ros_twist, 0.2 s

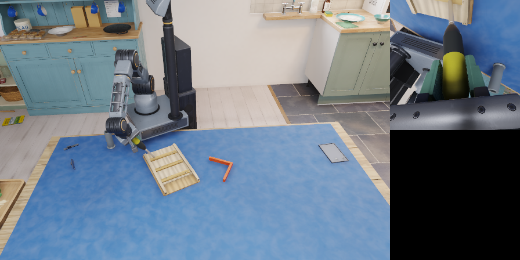R 241 353 190, -41 -35 -84, 88 9 -47, 32. Base. Camera 454 1475 1085, -35 -71 -61, -89 46 -3

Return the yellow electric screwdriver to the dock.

twist: {linear: {x: -0.001, y: -0.001, z: 0.006}, angular: {x: 0.00, y: 0.00, z: 0.00}}
gripper: {position: 0.000}
cmd_vel: {linear: {x: 0.000, y: 0.000}, angular: {z: 0.00}}
